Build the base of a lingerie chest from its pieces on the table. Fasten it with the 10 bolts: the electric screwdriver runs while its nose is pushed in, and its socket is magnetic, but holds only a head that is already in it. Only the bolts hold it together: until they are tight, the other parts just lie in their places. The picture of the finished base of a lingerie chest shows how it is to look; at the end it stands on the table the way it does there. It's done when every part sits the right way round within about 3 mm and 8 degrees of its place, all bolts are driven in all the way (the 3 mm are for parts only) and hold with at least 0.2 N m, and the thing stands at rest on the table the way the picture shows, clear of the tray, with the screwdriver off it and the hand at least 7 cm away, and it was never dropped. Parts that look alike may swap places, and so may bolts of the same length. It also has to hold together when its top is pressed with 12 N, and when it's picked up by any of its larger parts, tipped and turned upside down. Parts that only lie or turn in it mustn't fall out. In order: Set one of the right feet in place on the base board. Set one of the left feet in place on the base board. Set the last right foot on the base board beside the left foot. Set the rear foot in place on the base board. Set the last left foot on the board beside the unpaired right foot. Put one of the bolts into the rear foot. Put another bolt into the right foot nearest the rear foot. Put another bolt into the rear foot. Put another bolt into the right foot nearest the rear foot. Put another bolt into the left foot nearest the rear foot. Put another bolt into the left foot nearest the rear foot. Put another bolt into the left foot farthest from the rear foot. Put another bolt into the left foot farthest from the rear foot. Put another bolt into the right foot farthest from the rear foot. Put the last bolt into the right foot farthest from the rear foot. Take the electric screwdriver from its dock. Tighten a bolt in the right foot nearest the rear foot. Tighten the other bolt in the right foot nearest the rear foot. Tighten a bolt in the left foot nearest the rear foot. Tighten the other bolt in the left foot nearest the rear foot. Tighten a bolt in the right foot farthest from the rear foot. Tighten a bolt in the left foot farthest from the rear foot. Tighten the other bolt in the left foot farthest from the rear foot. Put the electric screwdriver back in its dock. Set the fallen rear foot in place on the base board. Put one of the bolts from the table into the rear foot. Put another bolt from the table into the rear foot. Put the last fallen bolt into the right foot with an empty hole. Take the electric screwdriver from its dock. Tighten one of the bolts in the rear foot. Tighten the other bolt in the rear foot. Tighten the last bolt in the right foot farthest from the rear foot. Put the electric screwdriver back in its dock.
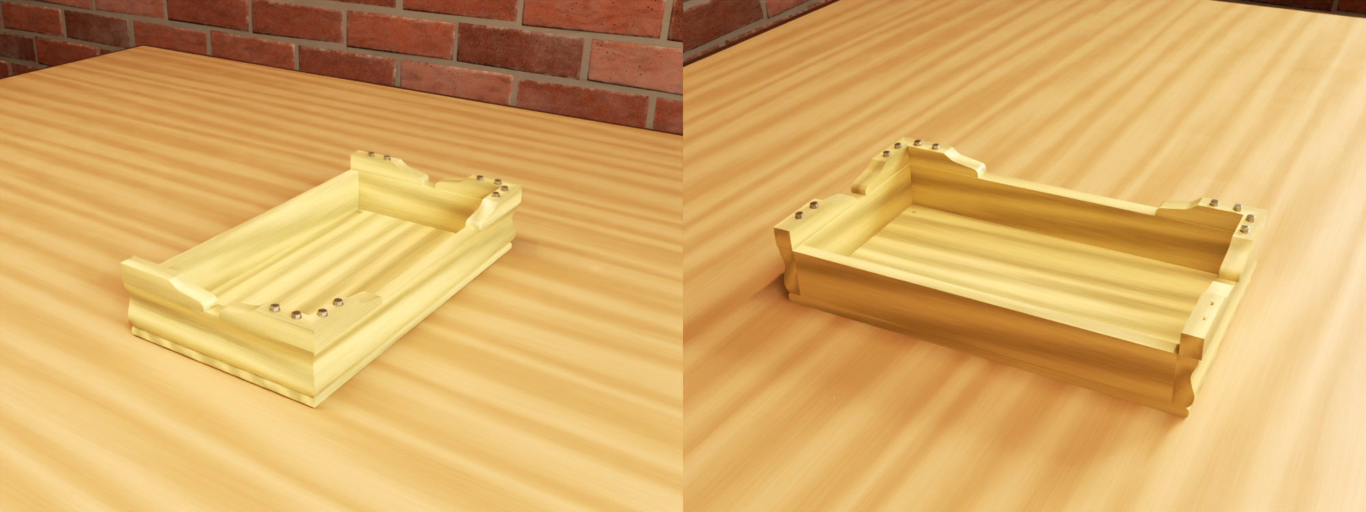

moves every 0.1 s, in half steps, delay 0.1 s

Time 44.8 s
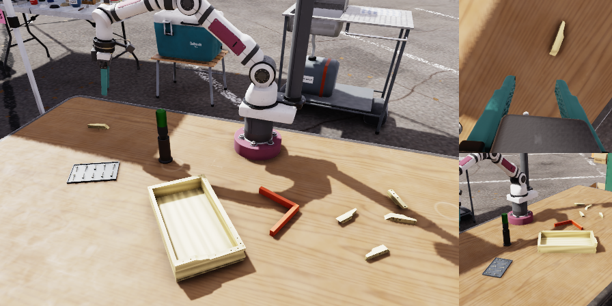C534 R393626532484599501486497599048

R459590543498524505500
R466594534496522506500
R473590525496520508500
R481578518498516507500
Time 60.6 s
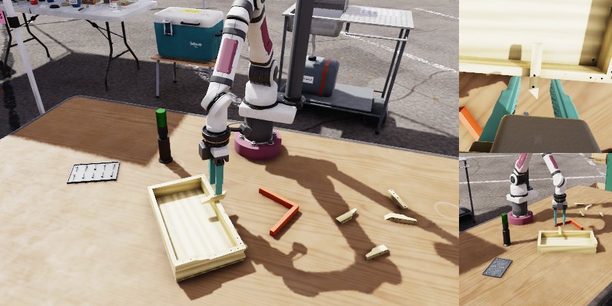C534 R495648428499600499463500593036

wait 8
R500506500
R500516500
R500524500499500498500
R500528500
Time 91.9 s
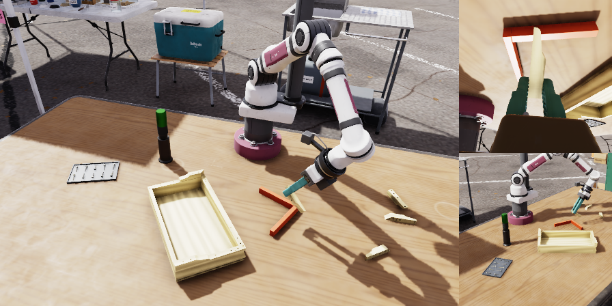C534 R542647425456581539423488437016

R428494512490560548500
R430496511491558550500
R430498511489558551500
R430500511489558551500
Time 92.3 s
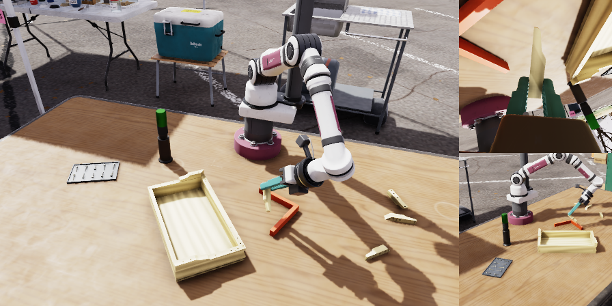C534 R527646427451568555413457475016

R432500513487556550500
R434504512487556550500
R435510509487554552500
R439516508487552552500
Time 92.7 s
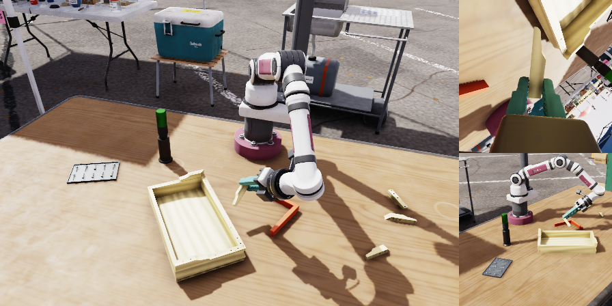C534 R513646429456556570431429514016

R445520506488548547500
R455524504489540540500
R467526504491530533500
R480522503493518522500
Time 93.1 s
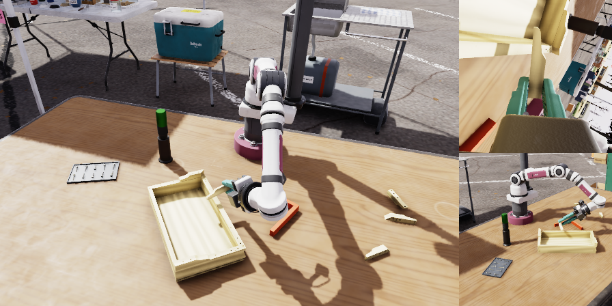C534 R501649431465549580468414538016

R490516502496510512500
hold
hold
hold
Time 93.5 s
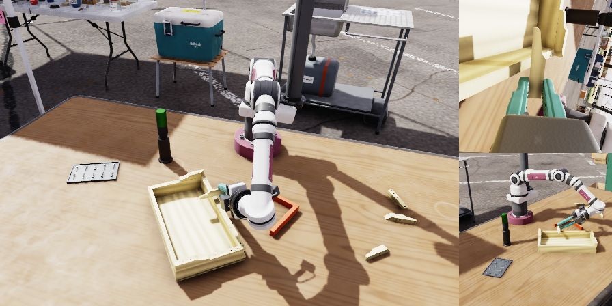C534 R498653432467547582481412543016

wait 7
R500502500
R502504499
R502508499
R502510499
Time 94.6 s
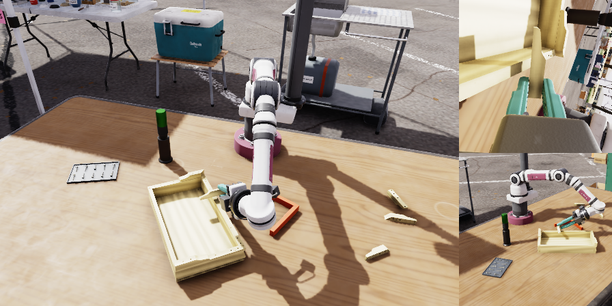C534 R499653431467547582481412543016

R500508500
R500506500
R500506500498500501526
hold
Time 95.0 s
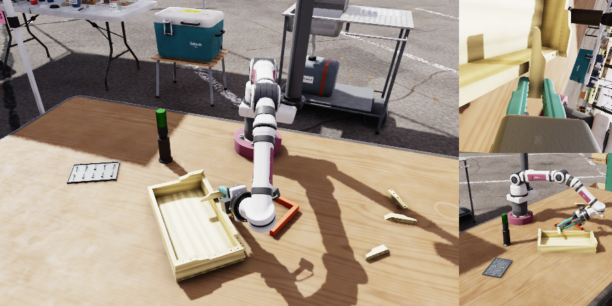C534 R499655431467547582481412543016

R500500500500500500500
R500500500
hold
hold
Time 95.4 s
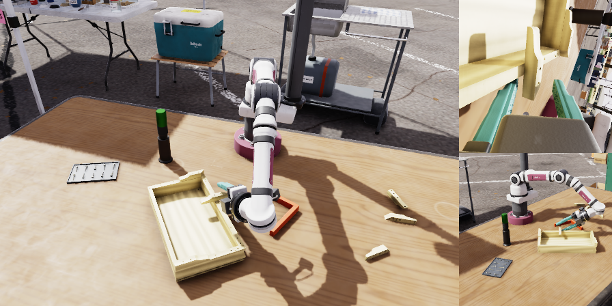C534 R499655431467548582481412544042

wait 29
R502498495
R507494489
R507488485495500498500
R509486484487500494500
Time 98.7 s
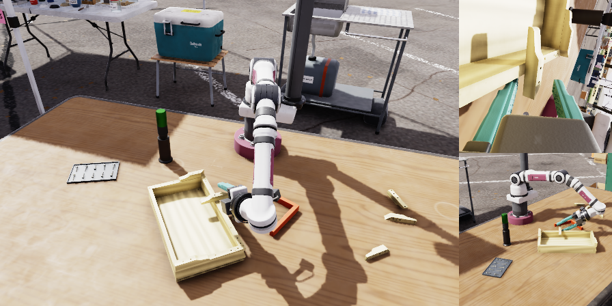C534 R499655430467548582481412544042

R506482487475500490500
R503480490462500484494
R496482495449500478500
R494482500441502475500
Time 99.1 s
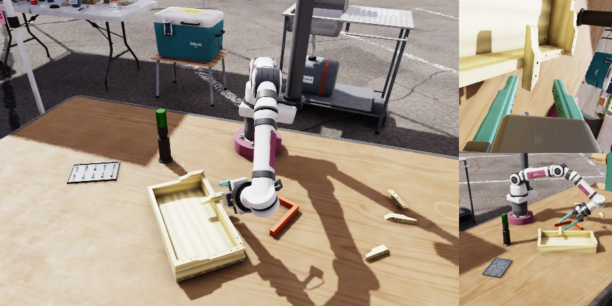C534 R500651428470562572475422557041

R490482502437502474500
R485482499435500475500
R482486498437500474500
R482488496441500475500
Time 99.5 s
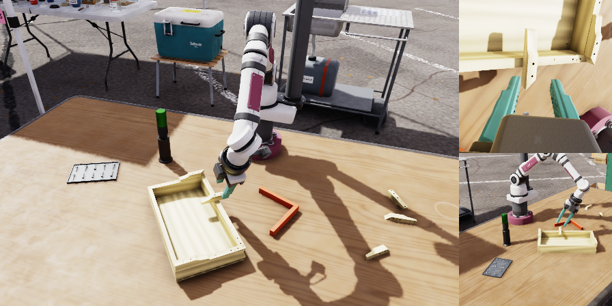C534 R499648428484591538466459584036

R484494497452500480500
R487500499463500486500
R491506499478500491500
R495508498490500495500
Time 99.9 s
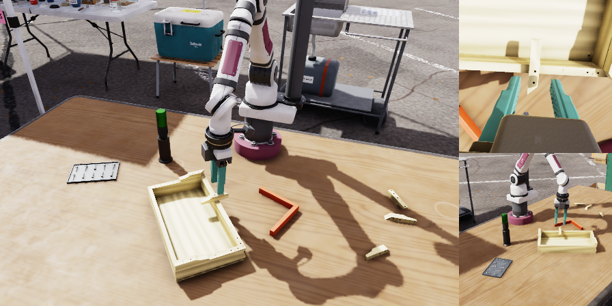C534 R496647428498600504463496593036

R497506499
hold
hold
hold
hold
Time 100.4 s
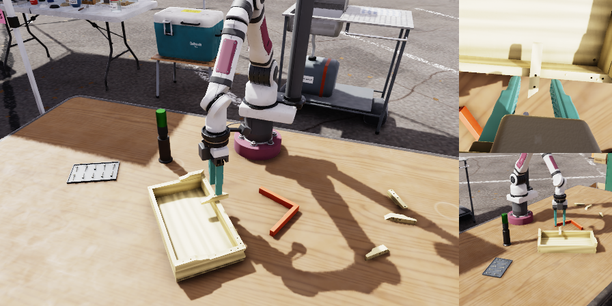C534 R495648428500600499463501593036

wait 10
R500502500
R500508500
R499516498
R499524498500502500500
R499530498
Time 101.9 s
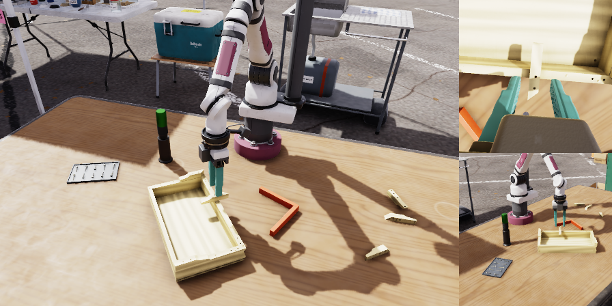C534 R495650427500600499463501593036

R499528498
R500524500
R500516500
R500510500
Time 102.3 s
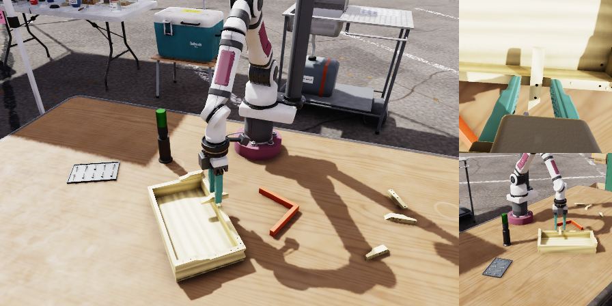C534 R495655427500600500463501593036

R500506500
hold
hold
R500498500500500500464
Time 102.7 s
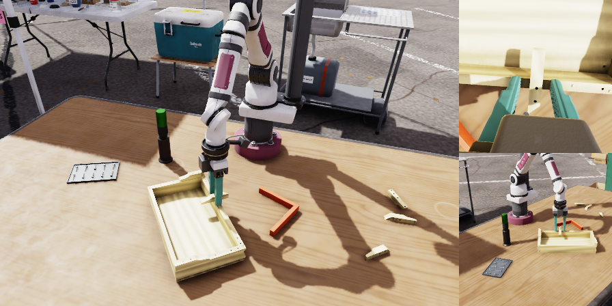C534 R495657427500600499463501593036

hold
R500500500
hold
hold
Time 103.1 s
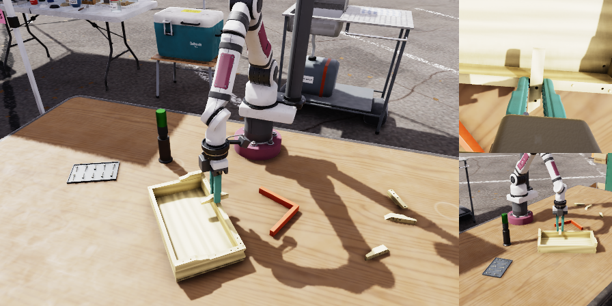C534 R495657427500600499463501593013

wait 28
R500494496
R502484489
R507472474
R511466455
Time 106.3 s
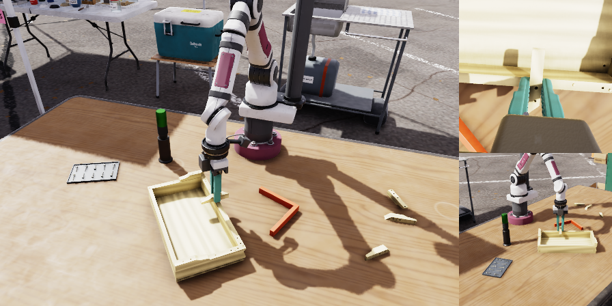C534 R495655426500600499463501593013

R516466434
R522470415
R525480403497498499500
R527490396
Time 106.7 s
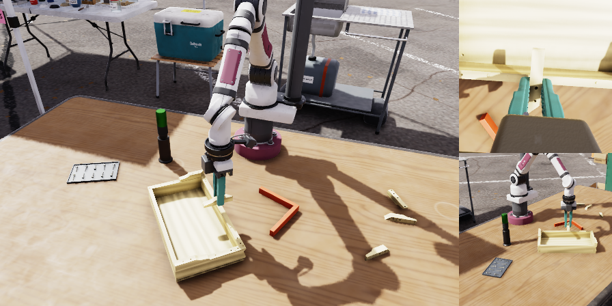C534 R498648414500600500463500593013

R525504397
R525516401
R522526415
R516530434
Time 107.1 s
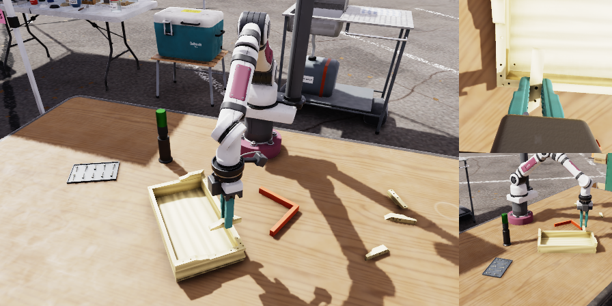C534 R503648393500600501463500593013

R509528456
R506522476
R503512490
R500506496498498501500
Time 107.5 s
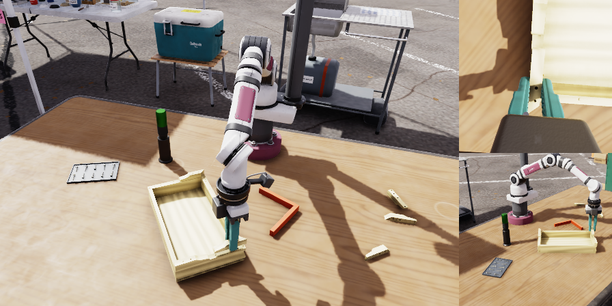C534 R505653383501600500463501593013

hold
hold
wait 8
R501504502
R501508502502502499500
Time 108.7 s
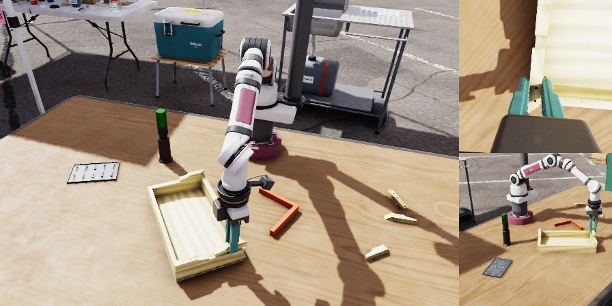C534 R505654382500600499462501592013

R501510502
R501508502
R501506502
R500506500
